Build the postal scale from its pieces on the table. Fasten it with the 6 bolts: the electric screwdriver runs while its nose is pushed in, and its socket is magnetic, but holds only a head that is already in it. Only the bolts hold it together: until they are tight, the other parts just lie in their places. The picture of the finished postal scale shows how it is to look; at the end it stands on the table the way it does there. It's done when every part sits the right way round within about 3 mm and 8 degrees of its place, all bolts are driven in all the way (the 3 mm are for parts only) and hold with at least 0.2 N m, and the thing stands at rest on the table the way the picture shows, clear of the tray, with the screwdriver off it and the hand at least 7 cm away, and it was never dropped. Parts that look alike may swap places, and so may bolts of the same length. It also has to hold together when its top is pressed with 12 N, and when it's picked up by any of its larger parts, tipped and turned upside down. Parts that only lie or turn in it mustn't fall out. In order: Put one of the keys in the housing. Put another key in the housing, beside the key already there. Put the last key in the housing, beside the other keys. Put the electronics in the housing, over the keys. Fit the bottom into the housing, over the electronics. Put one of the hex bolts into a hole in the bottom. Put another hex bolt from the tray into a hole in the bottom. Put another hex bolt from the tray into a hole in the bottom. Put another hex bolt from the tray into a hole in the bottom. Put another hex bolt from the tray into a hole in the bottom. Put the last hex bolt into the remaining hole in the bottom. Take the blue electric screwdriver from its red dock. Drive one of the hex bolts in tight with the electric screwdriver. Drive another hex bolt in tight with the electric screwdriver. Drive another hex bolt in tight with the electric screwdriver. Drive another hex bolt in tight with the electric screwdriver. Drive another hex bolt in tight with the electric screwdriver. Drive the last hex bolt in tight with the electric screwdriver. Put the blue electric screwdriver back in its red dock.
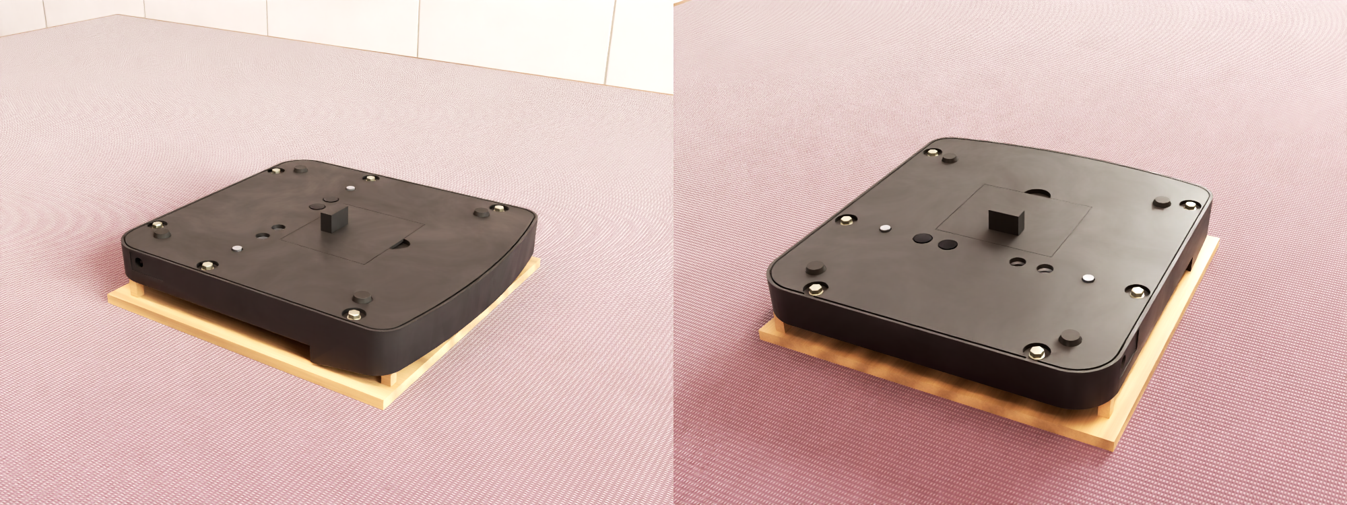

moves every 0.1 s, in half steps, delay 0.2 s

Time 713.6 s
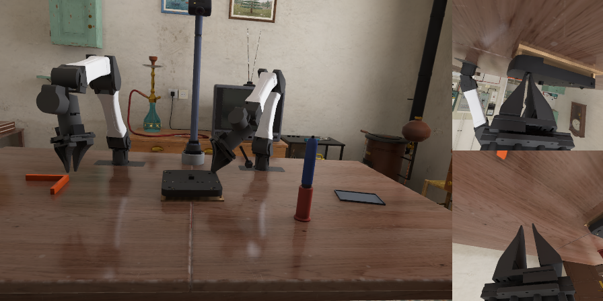C513 R394574464519597483564501577018 L492587523431569480536509407006

hold
hold
hold
hold
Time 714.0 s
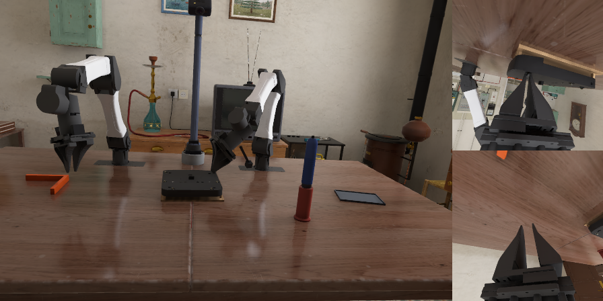C513 R394574464519597483564501577018 L492587523431569480536509407006

hold
hold
hold
hold
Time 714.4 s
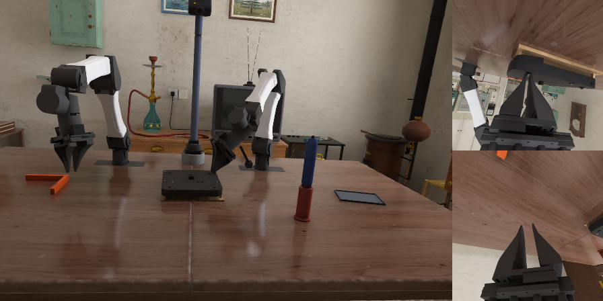C513 R394574464519597483564501577018 L492587523431569480536509407006

hold
hold
hold
hold
hold
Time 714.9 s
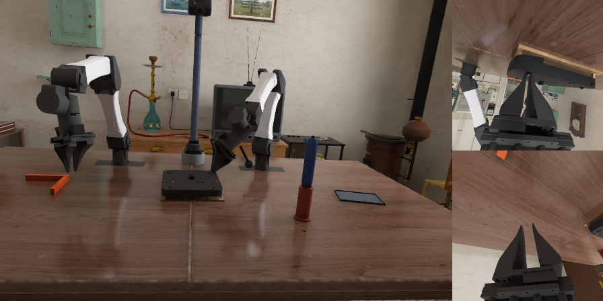C513 R394574464519597483564501577018 L492587523431569480536509407006

L500500504
L498498499499500502508
L498496499
hold
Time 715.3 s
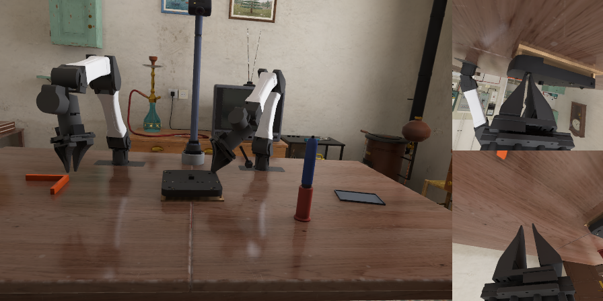C513 R394574464519597483564501577018 L492587523430569480535509407014

hold
hold
hold
hold
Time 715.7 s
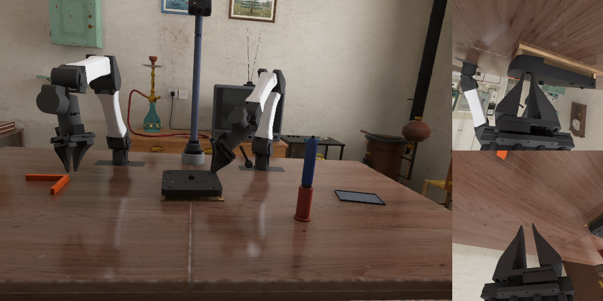C513 R394574464519597483564501577018 L492587523430569480535509407014

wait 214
R503502503
R519498517508510492500 L504490502500500500500
R535494535514522484500 L510482507503500499500
R550500559525536478500 L518470499501494498500
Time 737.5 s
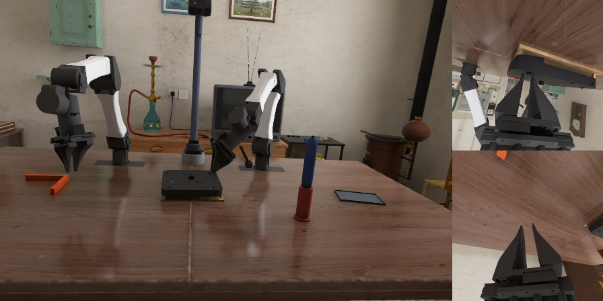C513 R395574464519597483564500577018 L492587523430569480536509407014

R564508583536546472500 L526456485499486497506
R573514607548554471500 L533436449489474500500
R579514623554560471500 L540424415479460502509
R581506628558564473500 L555432391478446501500
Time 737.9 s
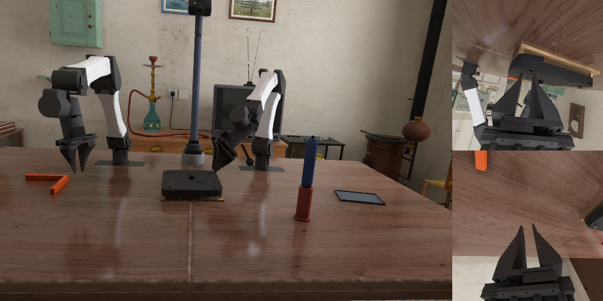C513 R401578473527596494576482562018 L495583520432569476541508409029

R581496628561566477500 L570450380480436500510
R579488623561566481500 L586460374482428501500
R577482617564568484500 L599464371479422502509
R574478614565568487500 L608460370479420504500
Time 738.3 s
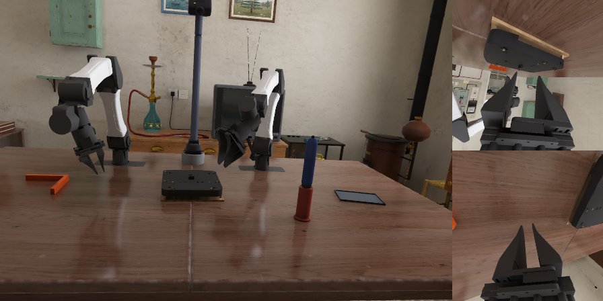C513 R409580489536593511586463535018 L503577508440567456561502421039

R574474609568566491500 L614454376475418507507
R569472605566564494500 L619448380474420508500
R566470599565560496500 L623442384472420509503
R558472591559552500500 L632440390471420511500
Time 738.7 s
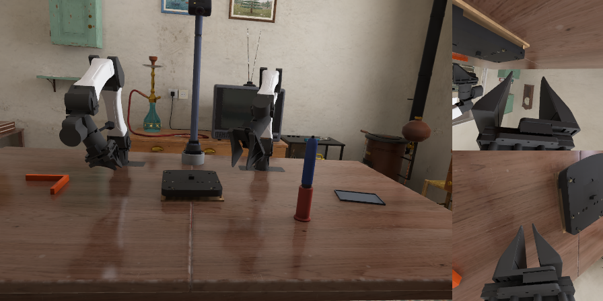C513 R419580506546584528589455492018 L521573491463561430587498451058

R548472580552544501500 L637438399468422512500
R537476560541532501500 L640438411467424511500
R527478543529524500500 L640438422467428511500
R520482529518516499500 L630442429467434510500
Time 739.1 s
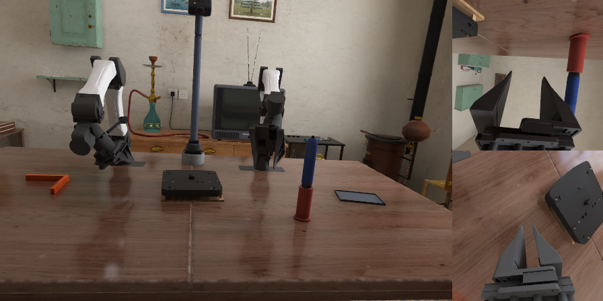C513 R424579516550577538586460467018 L537568480485553417598498481058

L619450433470444509500
L596462437475456507500
L572478440482468505500
L548488447
